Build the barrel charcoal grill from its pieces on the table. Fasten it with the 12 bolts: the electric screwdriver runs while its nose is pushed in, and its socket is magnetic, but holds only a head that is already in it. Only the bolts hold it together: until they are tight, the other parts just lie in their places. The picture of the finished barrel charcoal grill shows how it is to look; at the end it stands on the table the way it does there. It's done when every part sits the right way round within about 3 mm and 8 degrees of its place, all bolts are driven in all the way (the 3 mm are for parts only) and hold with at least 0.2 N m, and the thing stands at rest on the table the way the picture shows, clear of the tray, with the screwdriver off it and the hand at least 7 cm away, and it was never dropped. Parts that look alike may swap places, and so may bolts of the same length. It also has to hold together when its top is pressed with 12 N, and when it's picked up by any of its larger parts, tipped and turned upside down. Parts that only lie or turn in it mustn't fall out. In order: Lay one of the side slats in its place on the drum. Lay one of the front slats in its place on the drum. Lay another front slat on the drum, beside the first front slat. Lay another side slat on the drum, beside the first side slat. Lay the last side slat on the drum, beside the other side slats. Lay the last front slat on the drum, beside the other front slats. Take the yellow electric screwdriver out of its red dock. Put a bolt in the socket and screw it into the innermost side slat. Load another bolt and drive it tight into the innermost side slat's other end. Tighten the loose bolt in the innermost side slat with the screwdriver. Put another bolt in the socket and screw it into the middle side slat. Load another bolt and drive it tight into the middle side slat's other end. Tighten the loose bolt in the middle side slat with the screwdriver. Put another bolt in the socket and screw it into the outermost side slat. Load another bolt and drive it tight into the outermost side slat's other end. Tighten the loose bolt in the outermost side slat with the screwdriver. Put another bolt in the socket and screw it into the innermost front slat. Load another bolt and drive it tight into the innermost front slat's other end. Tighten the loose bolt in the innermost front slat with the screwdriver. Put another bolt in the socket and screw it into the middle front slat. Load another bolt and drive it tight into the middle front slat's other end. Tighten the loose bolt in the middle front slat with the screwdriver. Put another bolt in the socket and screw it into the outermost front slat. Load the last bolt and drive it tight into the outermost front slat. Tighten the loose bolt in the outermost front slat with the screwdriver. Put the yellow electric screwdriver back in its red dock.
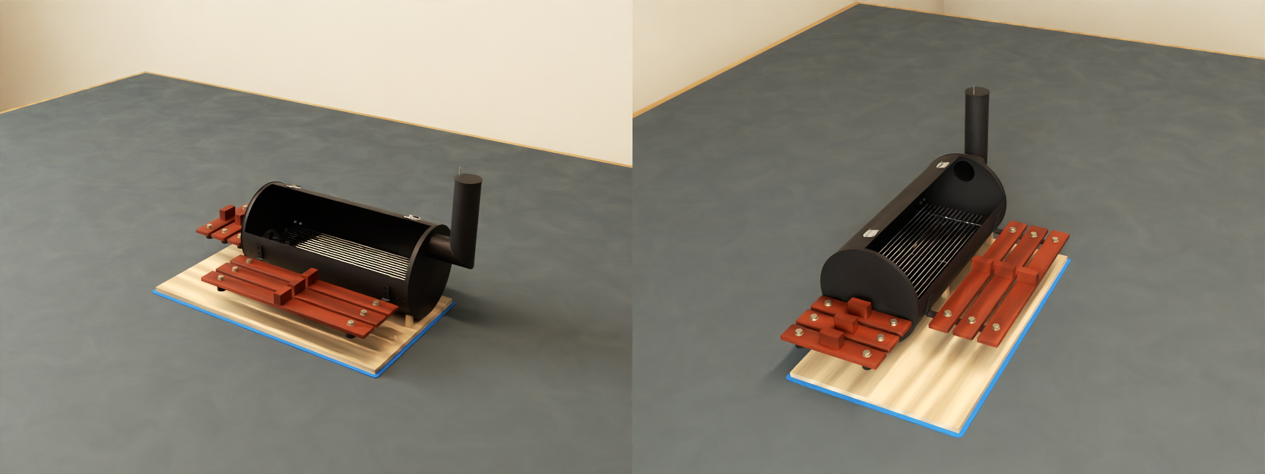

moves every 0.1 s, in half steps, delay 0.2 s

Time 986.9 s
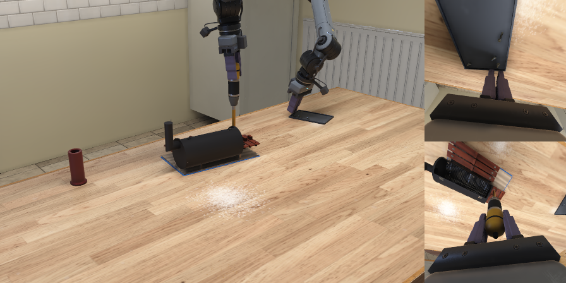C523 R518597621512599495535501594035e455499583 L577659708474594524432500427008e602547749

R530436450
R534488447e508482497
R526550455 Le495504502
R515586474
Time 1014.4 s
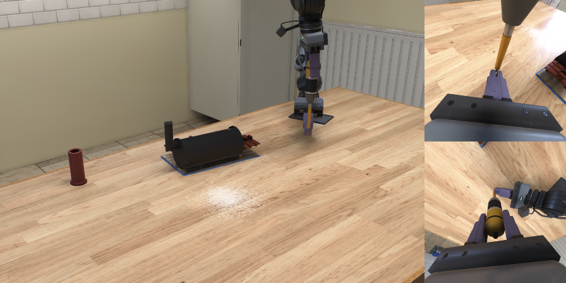C523 R578600621513599500491501600035e507500599 L578649622487553416401502516002e588554730

R500500496
R503498497
R504498500
hold
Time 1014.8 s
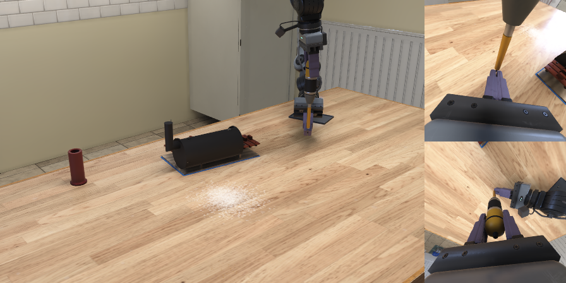C523 R577600621513599501492500600035e506500598 L578649622487553416401502516002e588554729

R502500501
hold
hold
hold
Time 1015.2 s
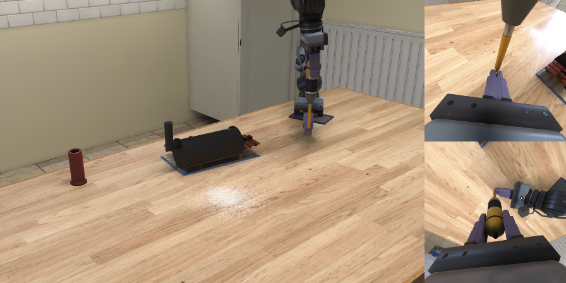C523 R578600621512599500491501600035e507500599 L578649622487553416401502516002e588554730

hold
L500498500497502501500
hold
hold
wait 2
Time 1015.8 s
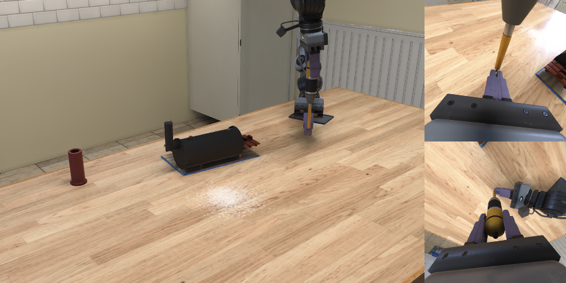C523 R578600621512599501491500600035e507500599 L578649622486552416401501517002e588553729

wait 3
R500500500500492500500e504492500
R498502499500480500500
R497502501500476500500
R498500499500476500500
R500500500500474500500
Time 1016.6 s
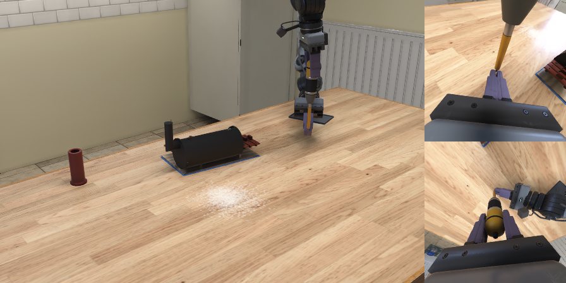C523 R578600621512599502482500598035e507499598 L578649622486552416401501517002e588554729

R500500500500474500500
R499502502498476499500
R500500500499476502500
R500500500499474502500
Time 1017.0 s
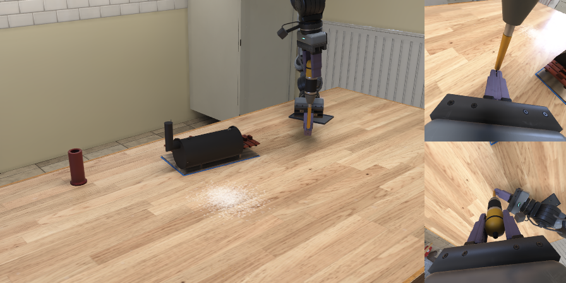C523 R577600621512599504463501593035e507497598 L578649622486552416402501517001e588554729

R500500500500474500500
R500500500500476500500
R500500500500476500500e511488504
R500500500500476500500
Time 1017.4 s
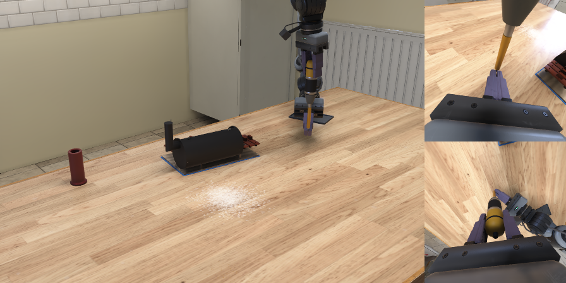C523 R577600621511599506446501584035e509496599 L578649622486552416402501517002e588554729

R500498500500476500500
R500500500499476502500
R500498500499474502500
R500498500500474500500
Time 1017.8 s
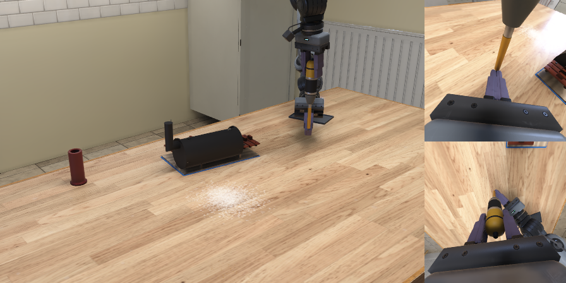C523 R577600621510599508431501573035e510494599 L578649622486551415401501517000e588553729

R498500499500476500500
R498500499500476500500
R500498500500476500500
R500498500500476500500
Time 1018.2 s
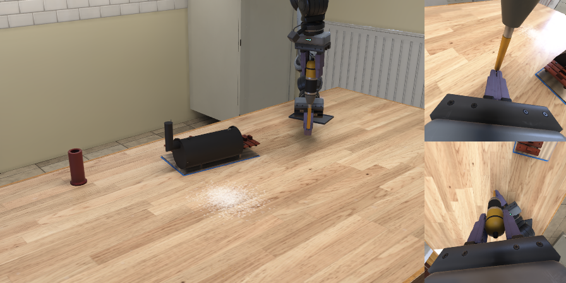C523 R577600621508599510419501558035e511492600 L578649622486552416401501517002e588553729

R502500501500476500500
R500500500500474500500
R500498500499476502500
R500500500499486502500
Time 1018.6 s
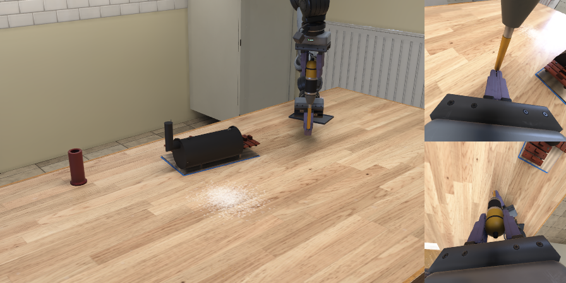C523 R577600620506599511409501542035e513491601 L578649622486552416401501517000e588553729

hold
R500500500500500500500
hold
hold
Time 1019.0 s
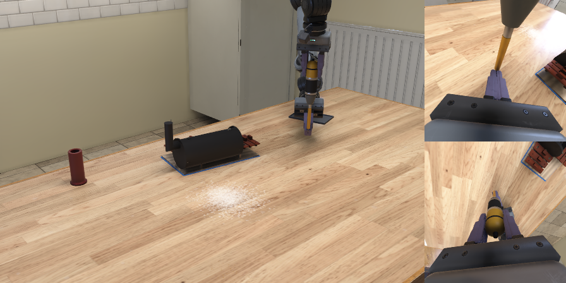C523 R577600620505599511406501533035e514491602 L578649622486552416402501517001e588553729

hold
hold
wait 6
R500498500500504500500
R500498500500510500500
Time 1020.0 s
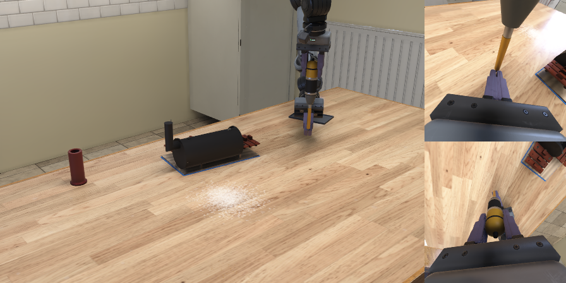C523 R577600621505599511406501534035e514491602 L578649622486552416401501517002e588553729

R500498500500520500500e495500496
R501498498500530500500
R501498498502534501500
R501498498500532500500
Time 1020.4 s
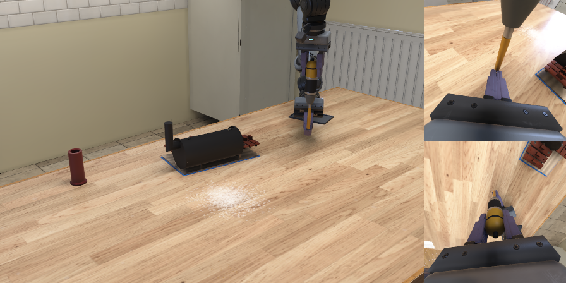C523 R577600621507599510412501547035e513491601 L578649622486552416401501517000e588553729

R500500500500518500500
R500502500502500501500
R501500498500494500500
R500500500
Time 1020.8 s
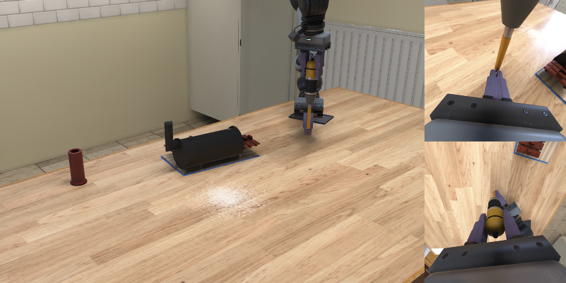C523 R577600621508599510418501558035e512493600 L578649622486552416402501517002e588553729

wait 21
L500500500500500500514
L500500500500500500507
hold
hold
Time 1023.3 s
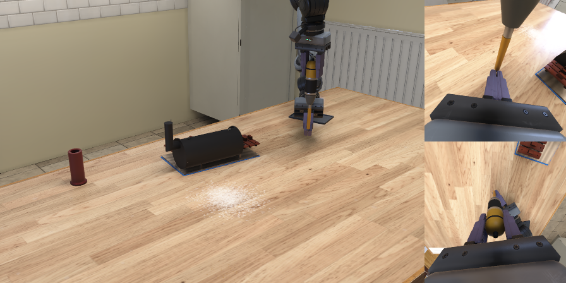C523 R577600621508599509418501557035e512493600 L578649622486552416402501517007e588553729

hold
L500500500
L500500500
R501478498 L503502519
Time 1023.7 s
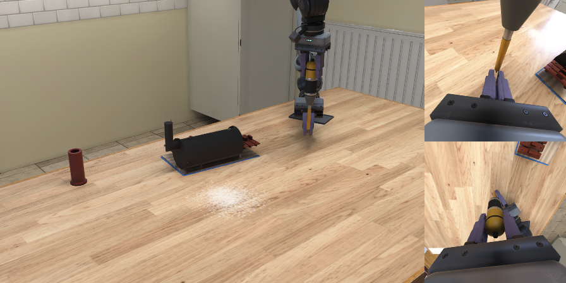C523 R577601621508599509418501557035e512493600 L578649622486552416401501517008e588553729

R499456497501500498500 L508504544
R476450495509504495500 L512508573508498501500
R445458491516508491500e418476442 L512510591518496503500
R422478485518512488500 L507510597531494508500
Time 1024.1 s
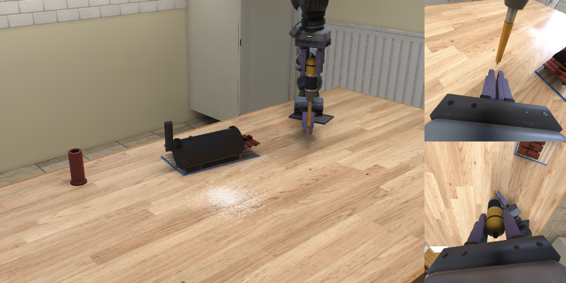C523 R577595620509599510418501557035e507489596 L579650628486553416401501517008e592553737

R412500485516516487500 L506510595543490510500
R406506482510518491500 L506506588548488510500
R403504479503518499500e401498474 L503504585550488509500
R402498476494518509500 L505502586551486507500
